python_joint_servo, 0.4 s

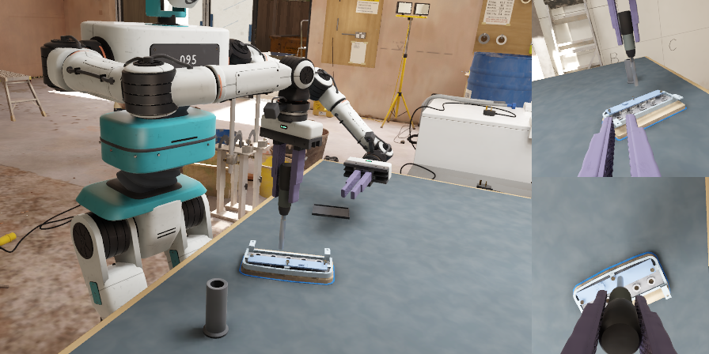R joints 89 6 -85 86 -91 94 -11, 433 36 205, -1 0 -100, -100 -1 1, 34. L joints 52 71 -91 66 -2 80 -130, 424 329 132, 19 -96 -20, -98 -18 -5, 15. Torso joints 380. Base. Camera 1008 -716 566, -61 72 -33, 75 66 6
right.servo_j([1.554, 0.108, -1.490, 1.500, -1.585, 1.646, -0.195])
right.gripper.move(0.034)
left.servo_j([0.905, 1.242, -1.581, 1.145, -0.038, 1.390, -2.273])
left.gripper.move(0.015)
torso.move(0.380)
base.move(0.000, 0.000, 0.000)

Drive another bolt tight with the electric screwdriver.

right.servo_j([1.542, 0.084, -1.506, 1.443, -1.607, 1.628, -0.230])
right.gripper.move(0.024)
left.servo_j([0.903, 1.241, -1.581, 1.144, -0.037, 1.392, -2.274])
